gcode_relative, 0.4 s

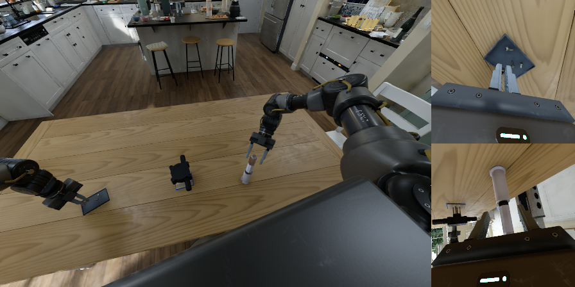R 412 -333 900, -49 59 -64, -77 -64 0, 60. L 523 471 812, -8 -15 -99, 75 -66 3, 8. Base. Camera 121 -26 1494, 59 -22 -78, -35 -94 0

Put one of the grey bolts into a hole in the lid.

T2 G91 G1 X-11.0 Y-69.2 Z21.6 A-9.0 B-11.5 C-18.6 S0.0
